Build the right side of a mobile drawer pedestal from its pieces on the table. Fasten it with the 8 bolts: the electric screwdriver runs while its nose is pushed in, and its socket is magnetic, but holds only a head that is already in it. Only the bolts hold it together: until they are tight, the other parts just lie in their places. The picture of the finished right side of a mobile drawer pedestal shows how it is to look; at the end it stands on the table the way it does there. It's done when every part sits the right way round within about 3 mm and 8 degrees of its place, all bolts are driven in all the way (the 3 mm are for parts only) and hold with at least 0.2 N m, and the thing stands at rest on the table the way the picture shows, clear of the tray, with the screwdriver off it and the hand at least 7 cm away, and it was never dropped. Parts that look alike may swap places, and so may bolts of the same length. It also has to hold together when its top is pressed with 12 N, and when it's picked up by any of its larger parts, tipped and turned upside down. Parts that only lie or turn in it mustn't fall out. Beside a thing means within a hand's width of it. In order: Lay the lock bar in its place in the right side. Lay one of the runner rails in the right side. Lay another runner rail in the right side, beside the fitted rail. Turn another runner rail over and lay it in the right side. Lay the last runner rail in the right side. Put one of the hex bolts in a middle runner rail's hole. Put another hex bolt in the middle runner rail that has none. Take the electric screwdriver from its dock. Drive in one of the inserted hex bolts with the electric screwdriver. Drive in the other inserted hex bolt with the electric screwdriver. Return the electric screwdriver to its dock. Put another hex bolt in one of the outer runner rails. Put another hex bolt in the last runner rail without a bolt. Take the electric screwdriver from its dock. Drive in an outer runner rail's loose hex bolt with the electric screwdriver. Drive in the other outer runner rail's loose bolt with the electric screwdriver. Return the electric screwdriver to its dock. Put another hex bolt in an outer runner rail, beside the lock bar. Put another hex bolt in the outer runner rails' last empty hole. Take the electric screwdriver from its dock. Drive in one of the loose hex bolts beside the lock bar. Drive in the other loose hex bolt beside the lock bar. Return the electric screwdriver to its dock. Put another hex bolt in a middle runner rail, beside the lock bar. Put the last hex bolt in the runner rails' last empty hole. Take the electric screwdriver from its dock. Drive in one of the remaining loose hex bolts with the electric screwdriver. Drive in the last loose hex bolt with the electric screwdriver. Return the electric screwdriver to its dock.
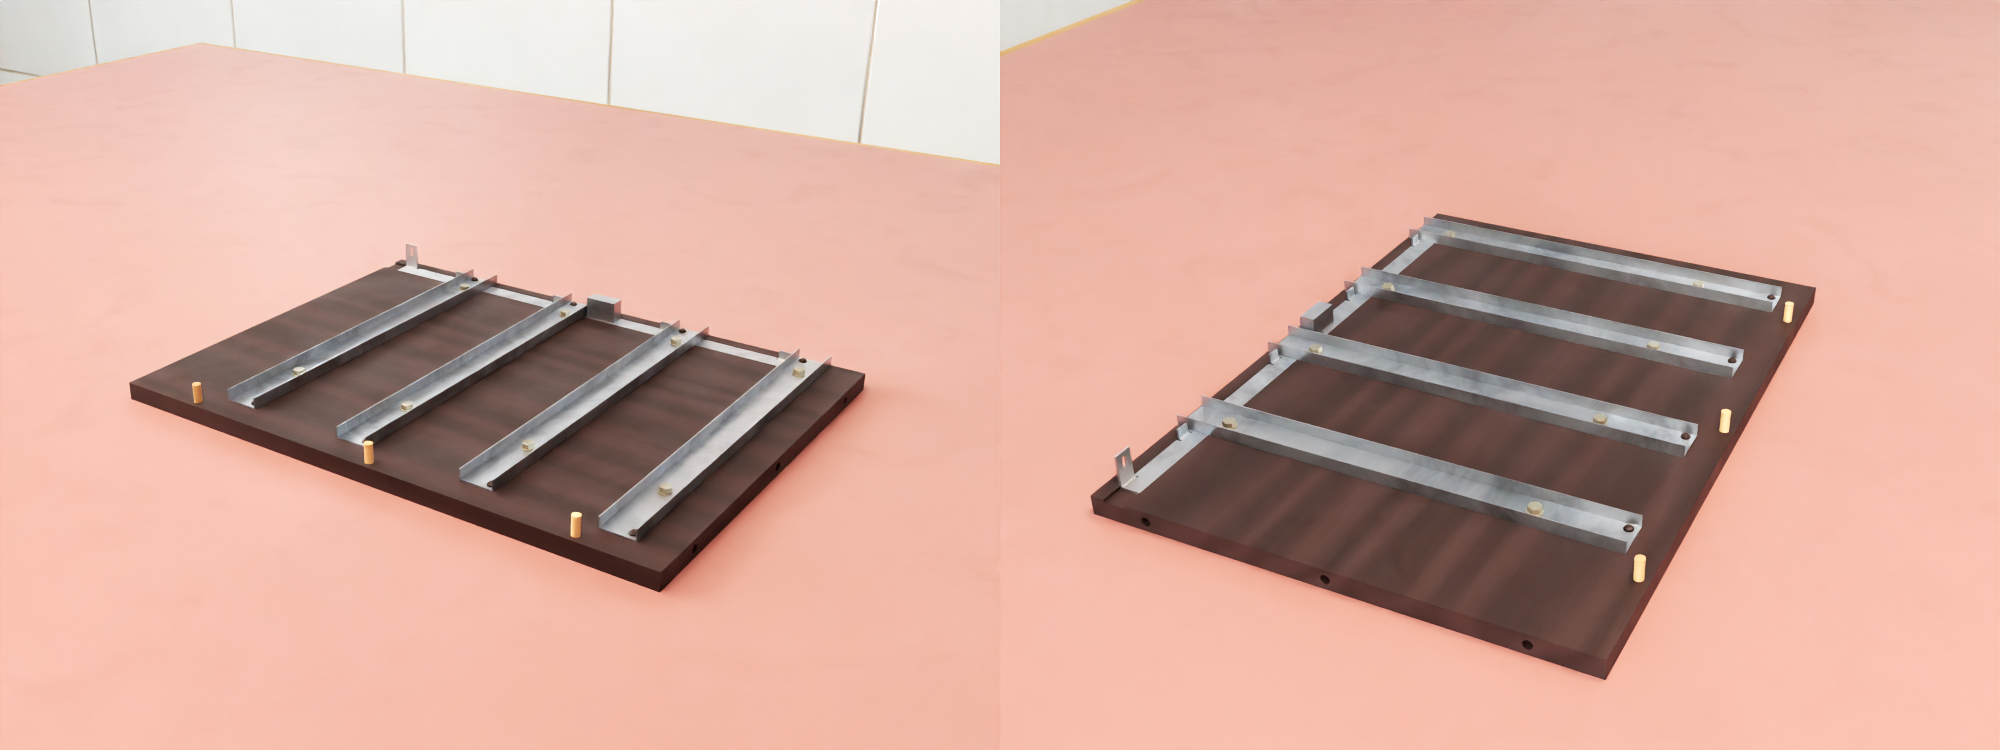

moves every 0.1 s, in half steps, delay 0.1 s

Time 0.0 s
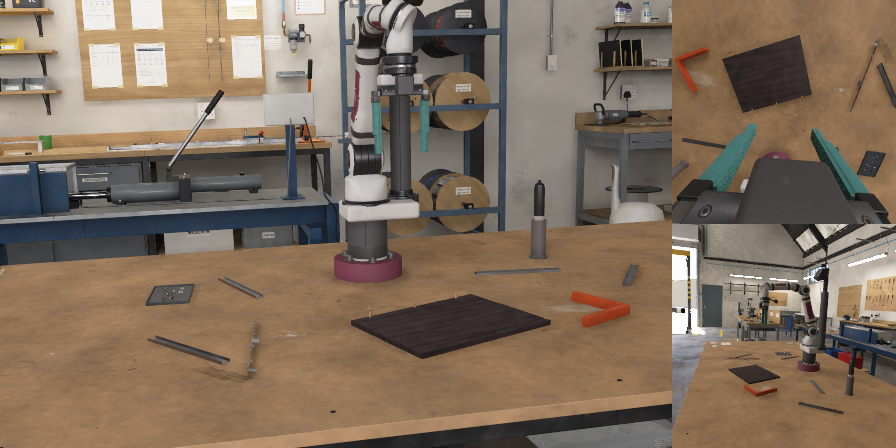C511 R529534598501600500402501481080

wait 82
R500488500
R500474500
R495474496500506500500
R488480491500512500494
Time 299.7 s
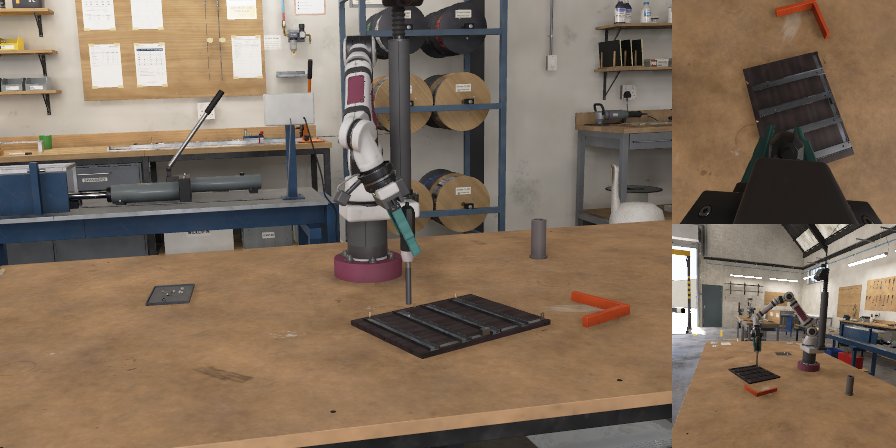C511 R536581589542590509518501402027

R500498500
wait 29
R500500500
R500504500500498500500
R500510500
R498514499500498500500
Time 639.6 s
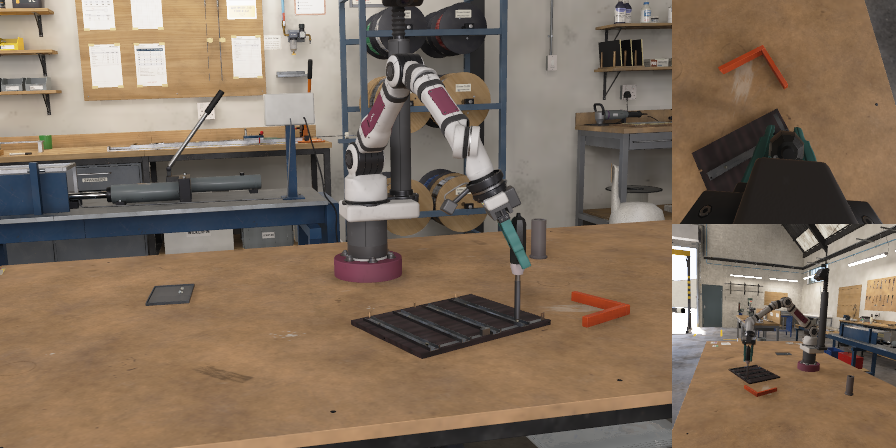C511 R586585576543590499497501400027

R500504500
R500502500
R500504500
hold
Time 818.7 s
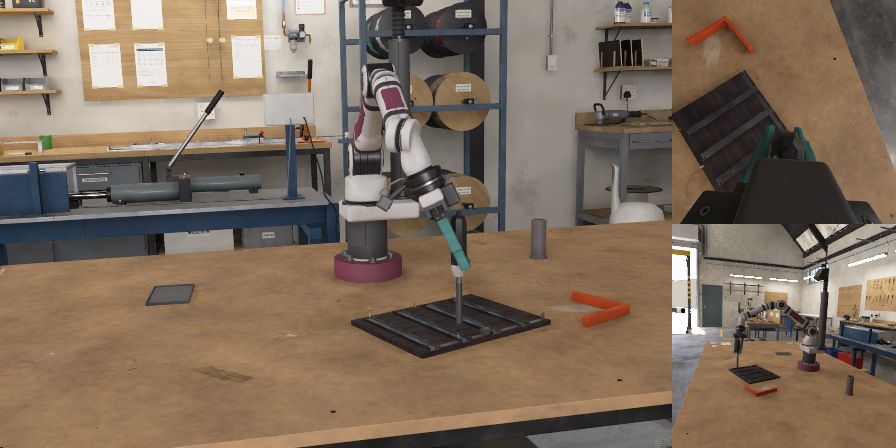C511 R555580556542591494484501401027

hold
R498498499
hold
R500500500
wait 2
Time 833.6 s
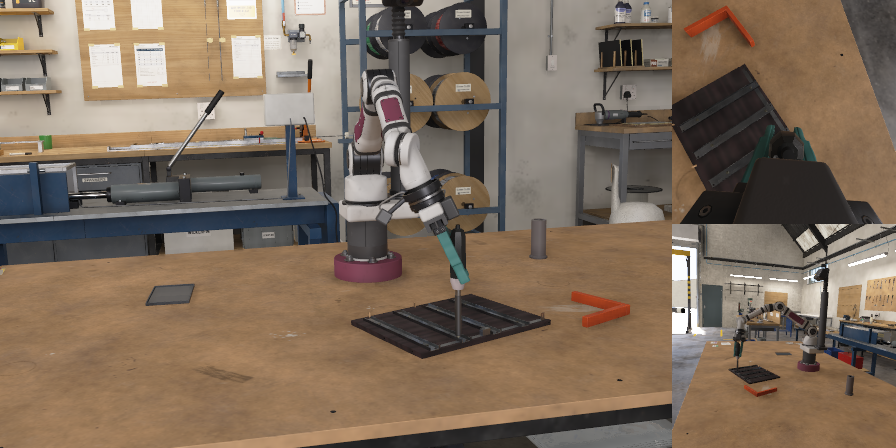C511 R555586556542590496487501401027

hold
hold
hold
hold
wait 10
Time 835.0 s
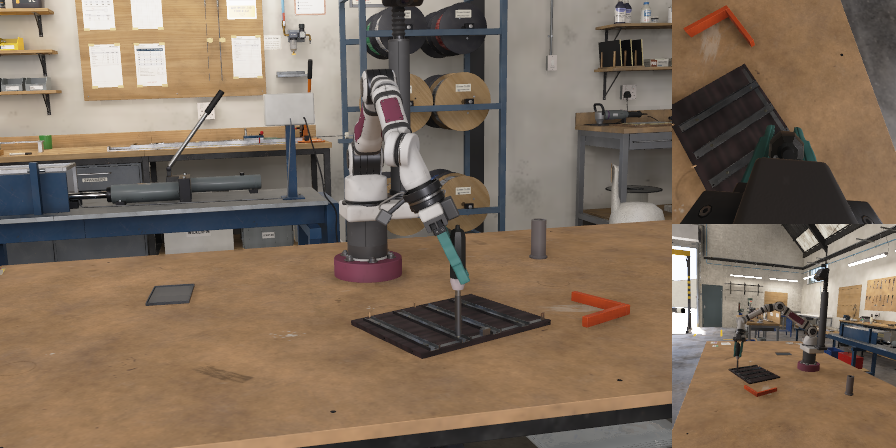C511 R555586556542590495487501401027

R502504501
hold
R502506501
R500508500
hold
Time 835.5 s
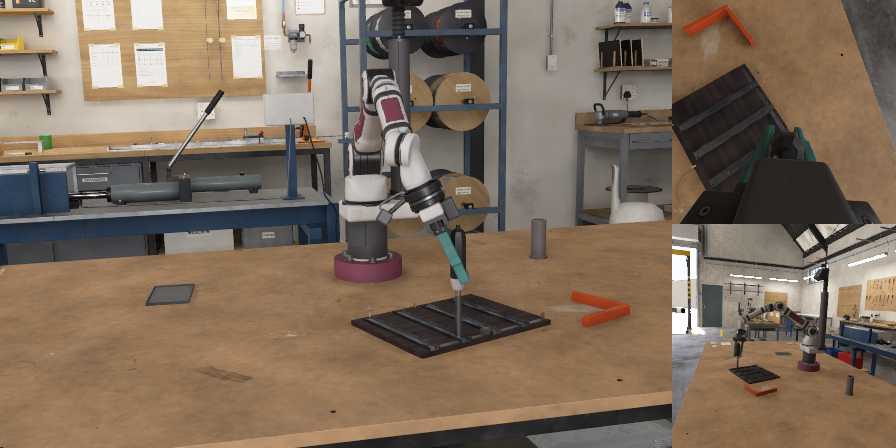C511 R555587557542591495487501401026

R500506500
R500508500
hold
hold
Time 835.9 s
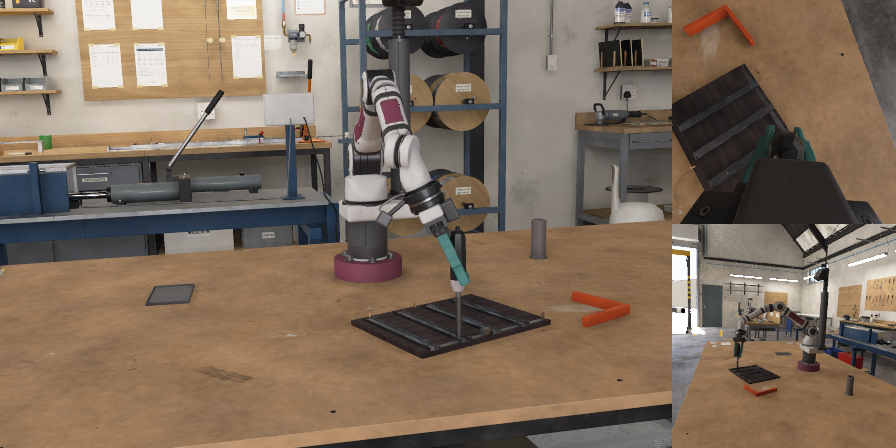C511 R555587556543590495487501401027

hold
hold
hold
hold
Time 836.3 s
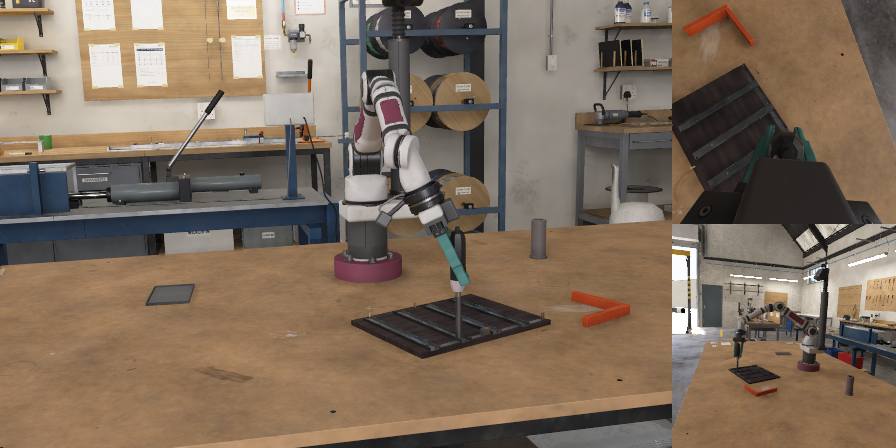C511 R555587557543590495487501401027

hold
hold
hold
hold
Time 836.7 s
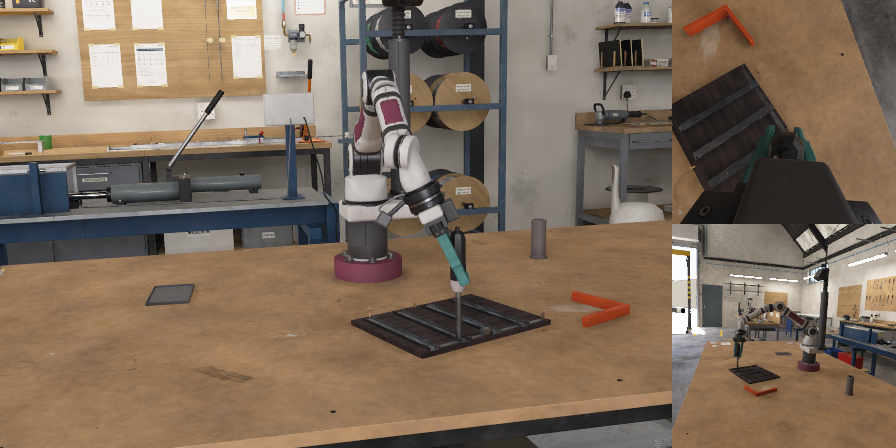C511 R555587556543590495487501401027

hold
hold
hold
hold
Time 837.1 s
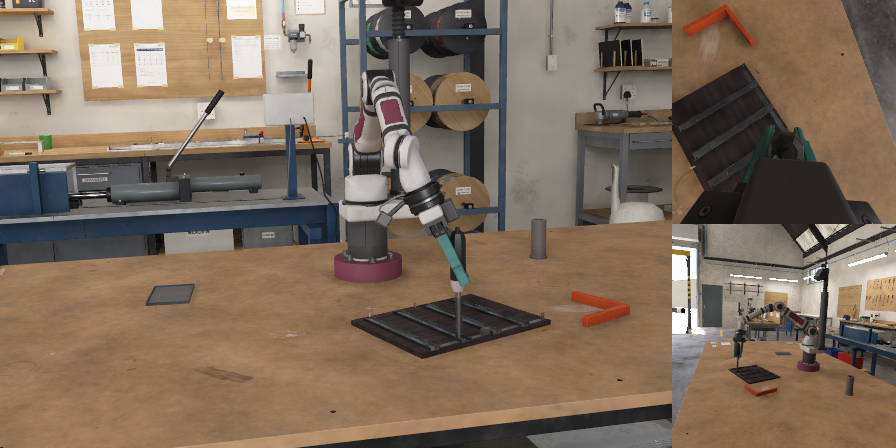C511 R555587556543590495487501401027

hold
R500506500
hold
R500506500
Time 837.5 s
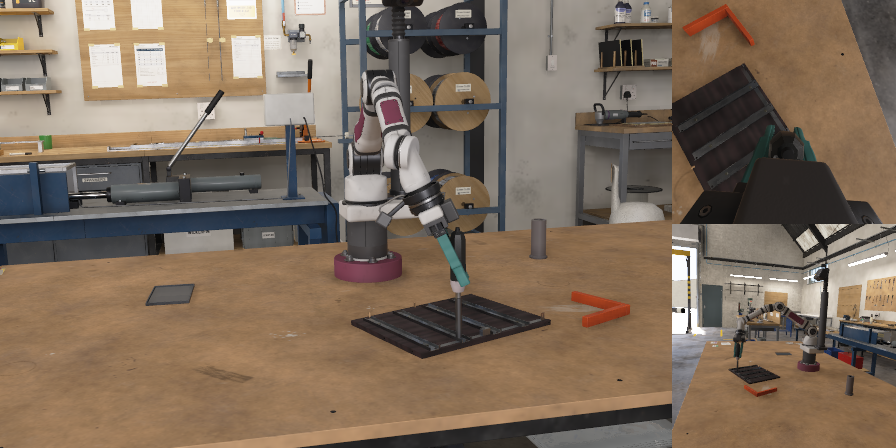C511 R555588556543590495487501401027

hold
R500506500
R500508500
hold
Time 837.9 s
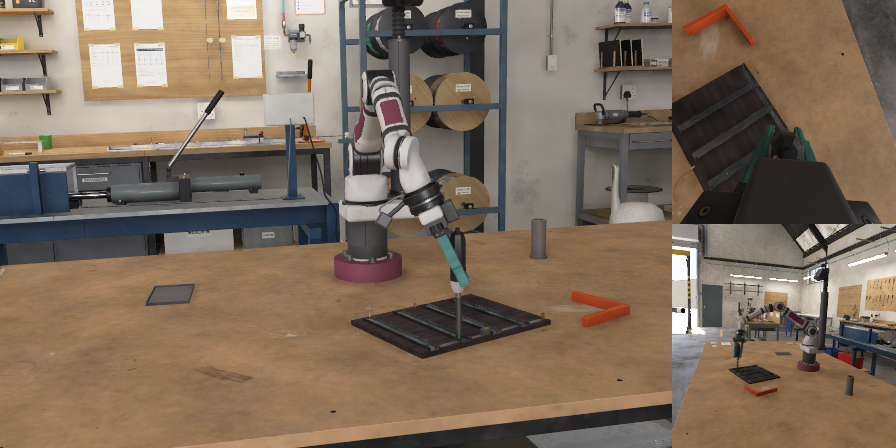C511 R555588556543590495487501401027

hold
hold
R500508500
hold
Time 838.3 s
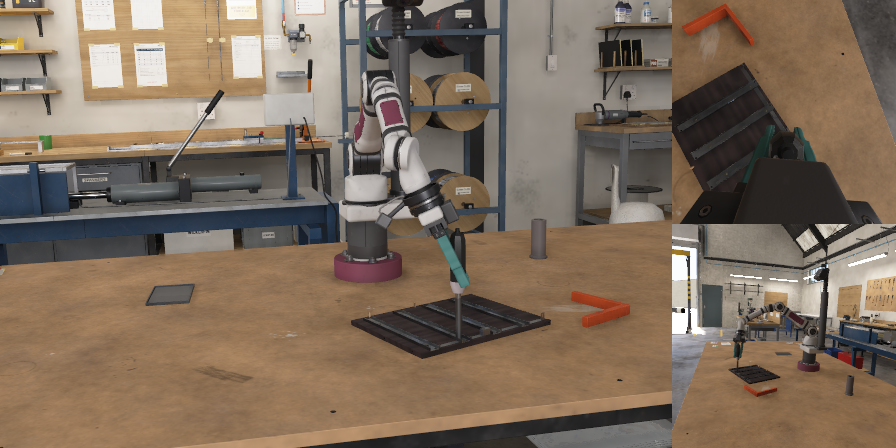C511 R555588556543590495487501401027

hold
hold
hold
hold
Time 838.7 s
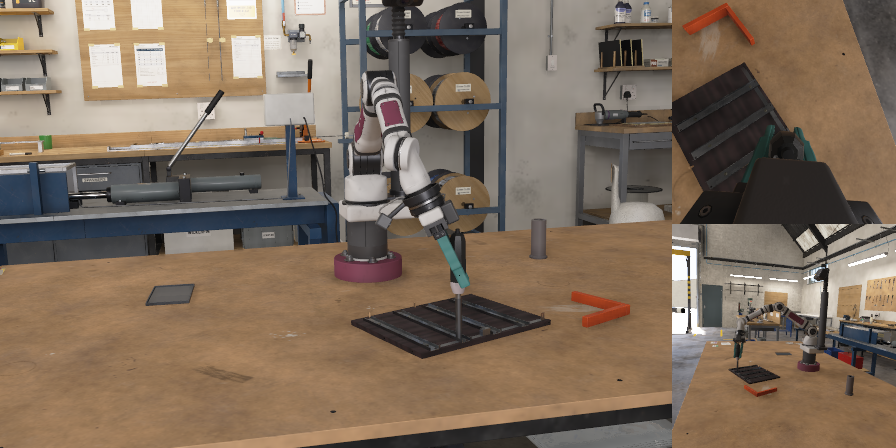C511 R555588556543590495488501401027

hold
hold
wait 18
R500504500499498502500
R500500500499496502500
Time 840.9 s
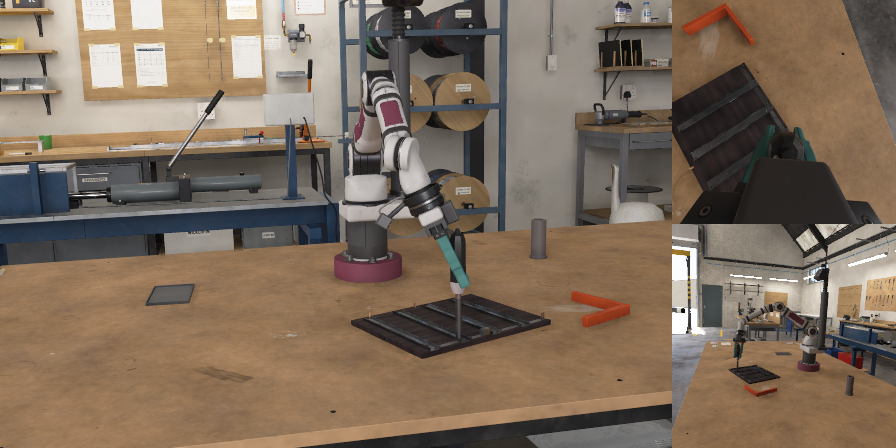C511 R555588557543590495488501401027

R500498500500494500500
R500498500
R500498500
hold
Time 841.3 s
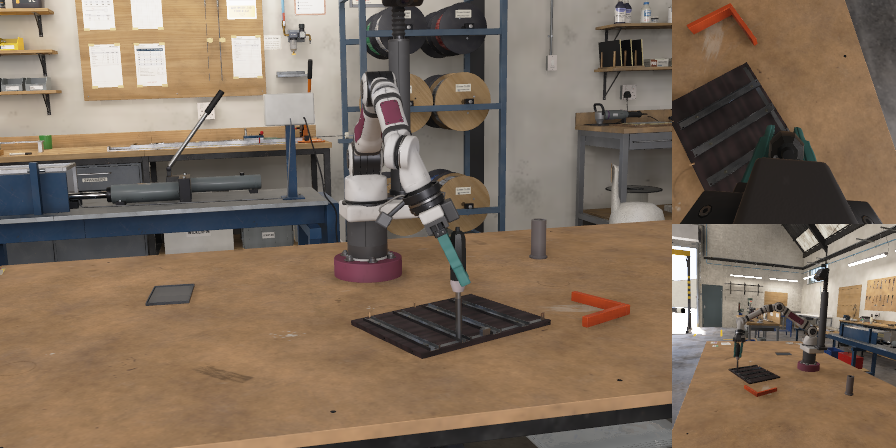C511 R555587557543590497491501400027

R500496500
hold
R500494500
hold
R500494500
R500496500
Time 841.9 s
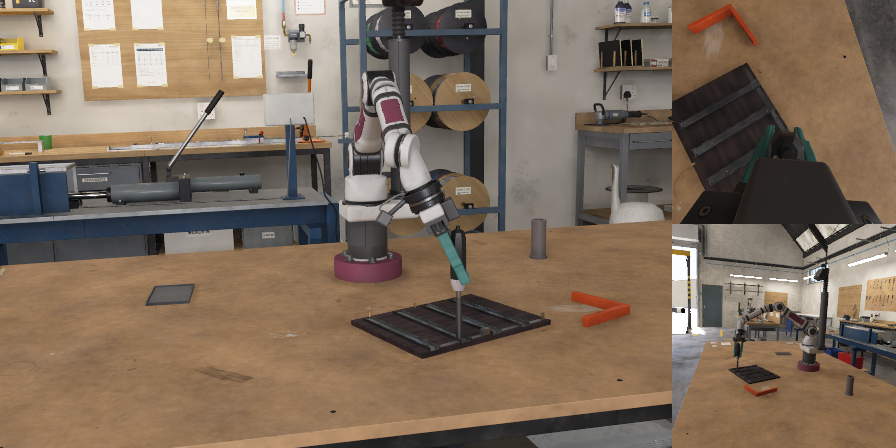C511 R555587557543590497491501400027

R500496500
R500494500
hold
hold
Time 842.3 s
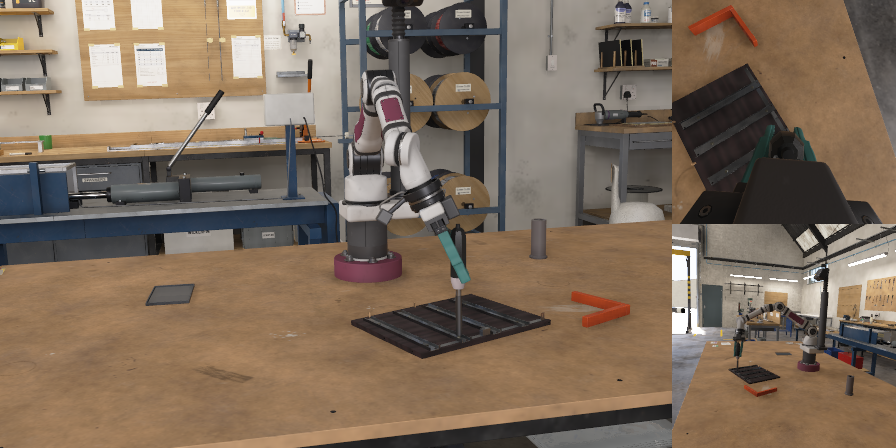C511 R555586557543590497491501400027

R500498500
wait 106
R500498500
R501484503
R506468507
R526466529499494504500
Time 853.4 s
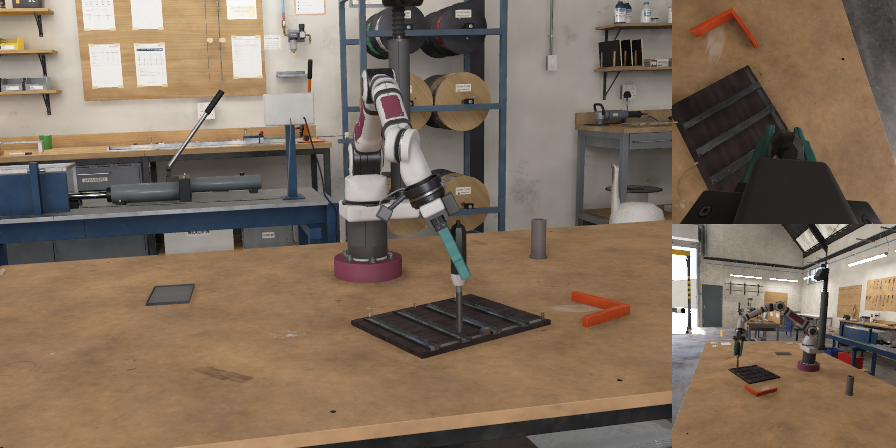C511 R555583557543590496491501400027

R548472554498486506500
R559476571498480506500
R563478577500478504500
R562480581500478504500
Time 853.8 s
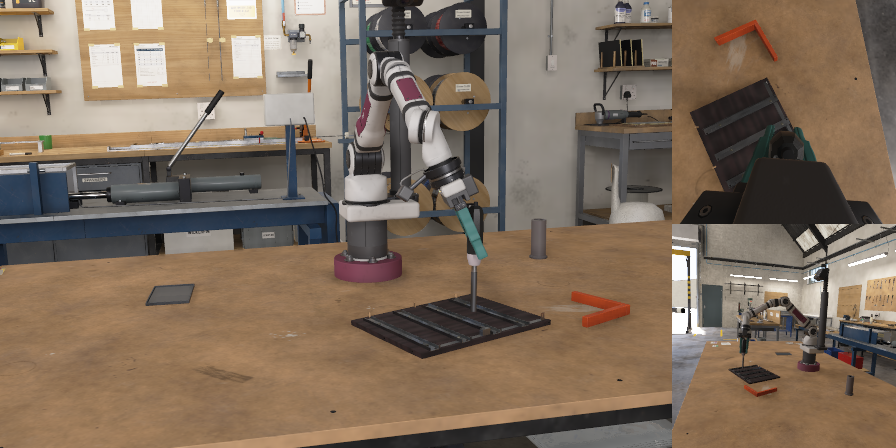C511 R566578569539592499501498400027

R559480582500480504500
R556480580500480504500
R552482579500478504500
R548482578500478504500
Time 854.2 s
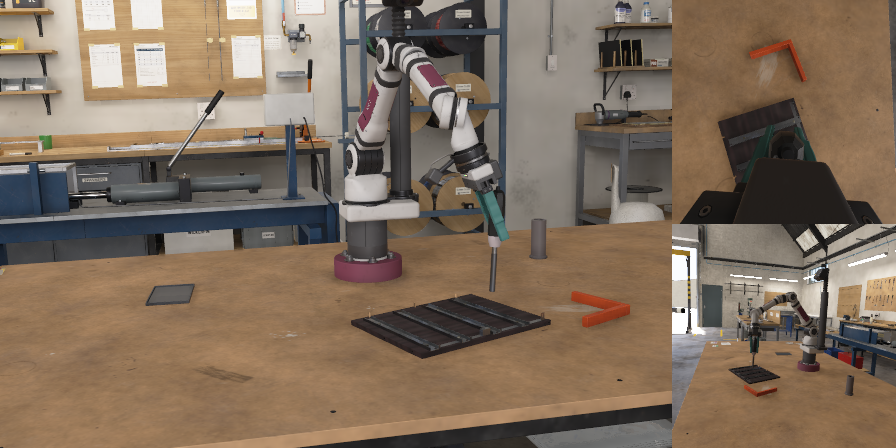C511 R580573589535594504518497402027

R546482577501478503500
R545484574501478503500
R543484574501478503500
R539484574503478503500
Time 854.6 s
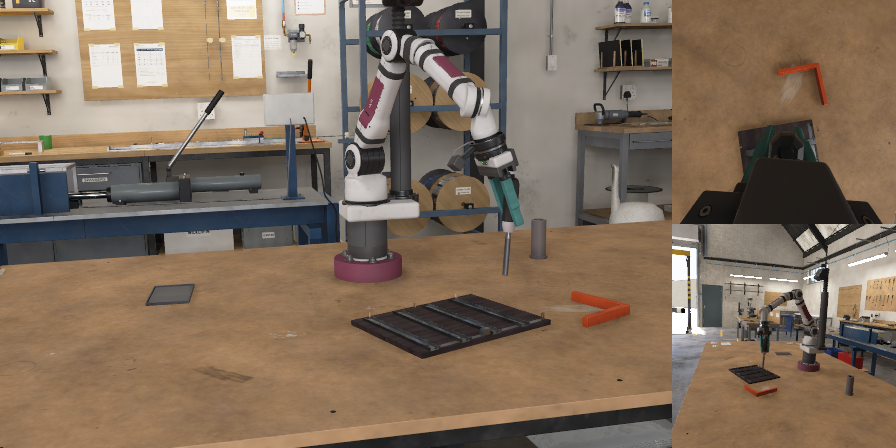C511 R588570604532594508532497405027

R537484573503478503500
R536484571501478503500
R534486570501478503500
R534486570502478501500
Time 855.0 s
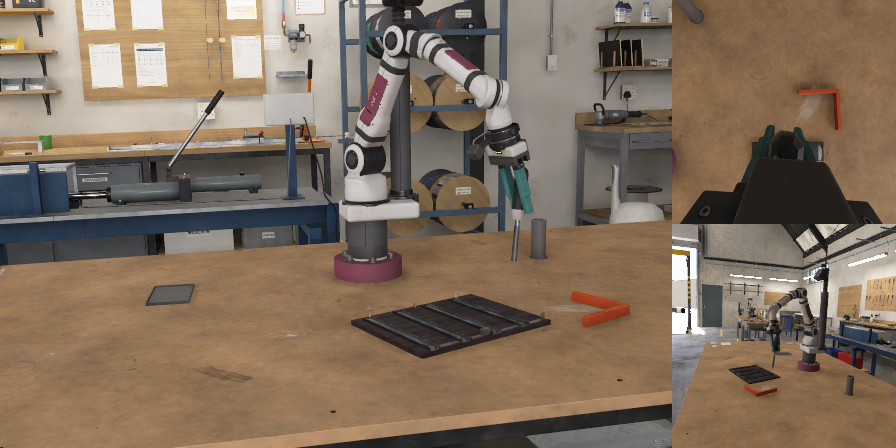C511 R596567620528595513547498412027

R532488569502480501500
R530488569504480501500
R530488569504478501500
R529488566502478501500
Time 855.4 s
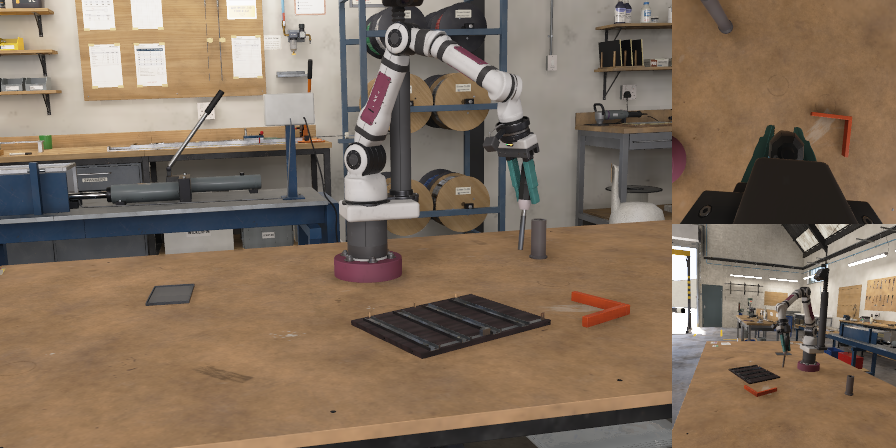C511 R603564637523595518562500421027

R529488566502478501500
R529488566504478501500
R528490568504478500500
R528490568504478500500
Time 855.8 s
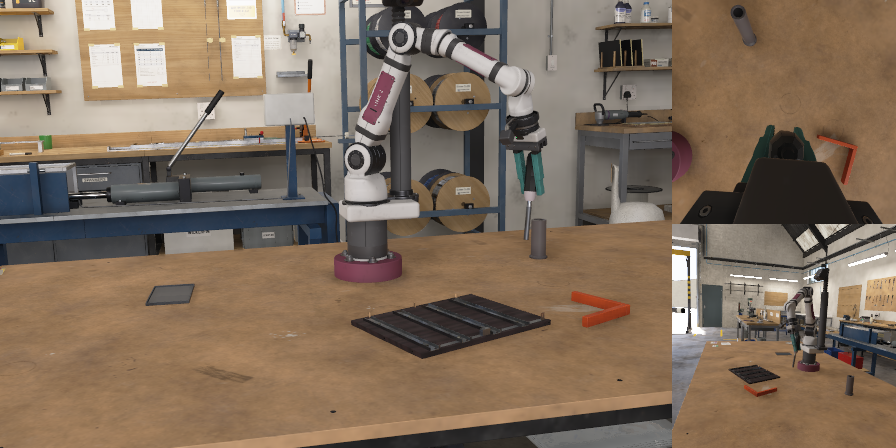C511 R608562650519596522572502431027

R527490565504480500500
R526492567504480500500
R527492570503478499500
R527492570503478499500
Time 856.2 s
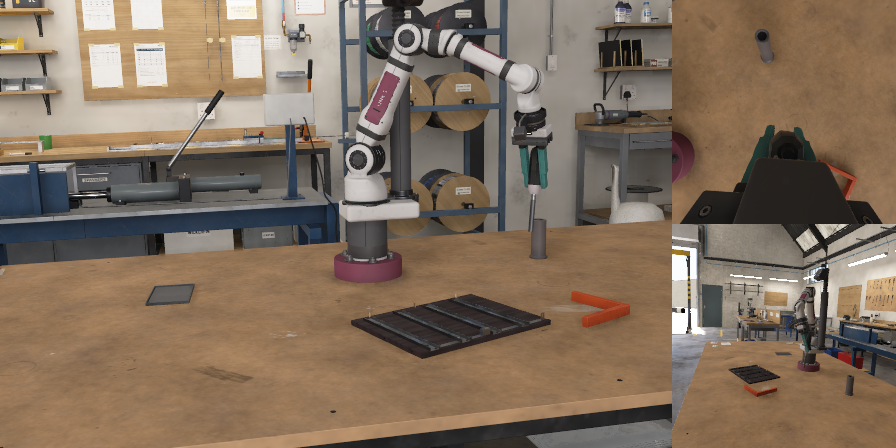C511 R614560665515595527582503443027

R527492570505480498500
R527494570507480498500
R527494572505478498500
R525494576505478498500
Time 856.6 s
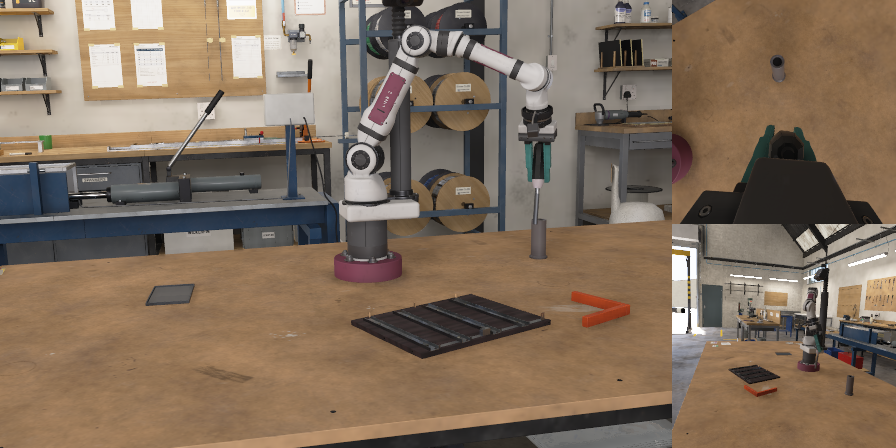C511 R619559681511594531590504457027

R525496577505480498500
R526496578505480498500
R526496580506480496500
R524496584508480496500
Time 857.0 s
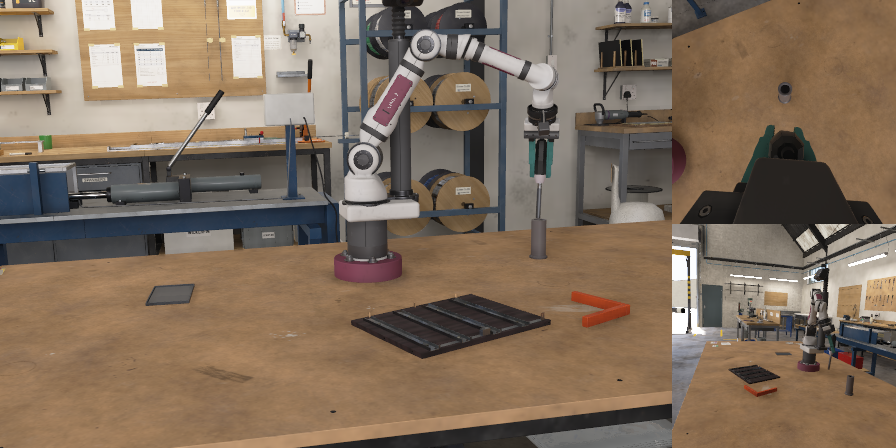C511 R624558698507593535596503472027

R524498586508480496500
R522498585506480496500
R520500584506480496500
R513508562505486498500
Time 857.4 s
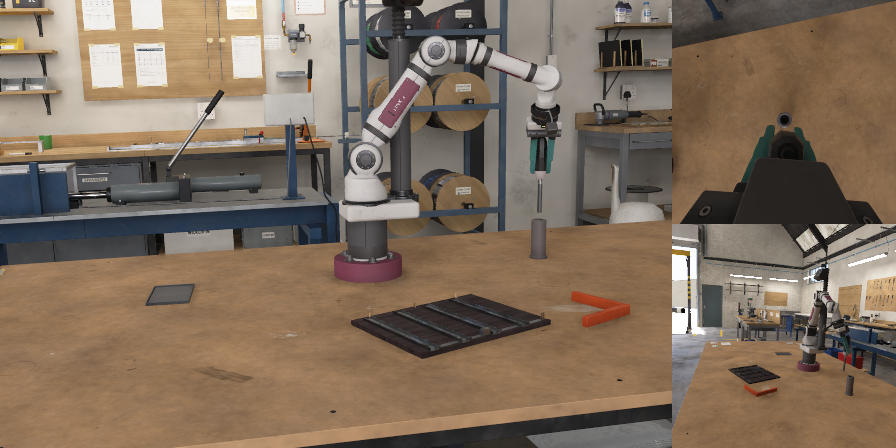C511 R629558717503592540599502487027

R506514534505494498500
R503512514503498499500
hold
hold
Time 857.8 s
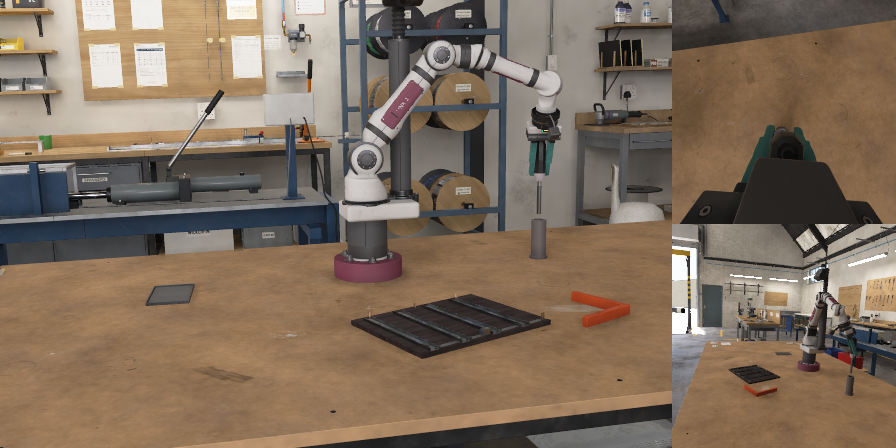C511 R630560724502591542600501492027

R500498500
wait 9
R500502500
R500508500
R500516500
R500528500
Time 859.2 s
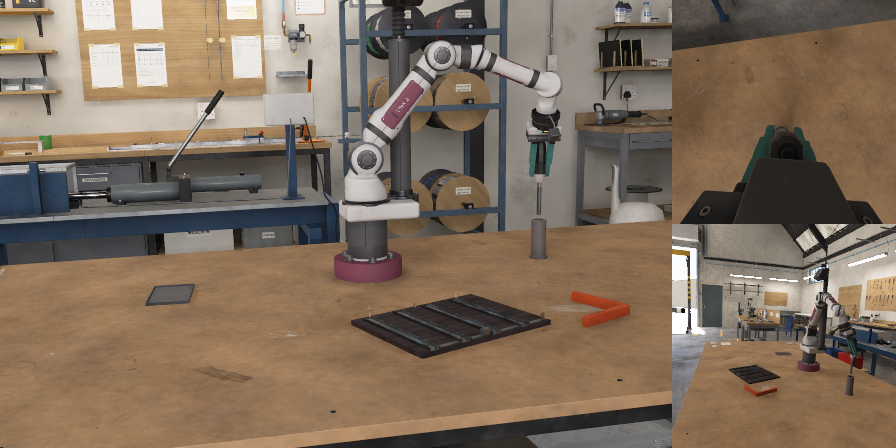C511 R630562724502591542600501492027

R501538498
R500546500
R500552500
R500558500
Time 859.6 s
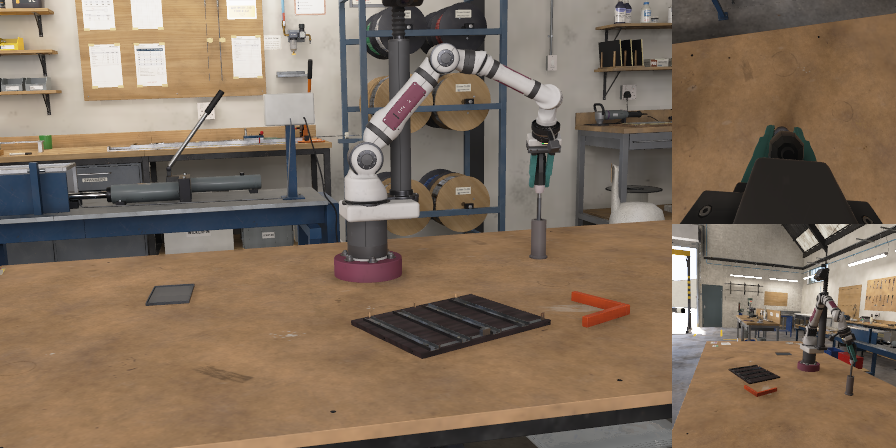C511 R630570724502591542600502492027

R501560498
R499554497
R498544499501500498500
R500532500
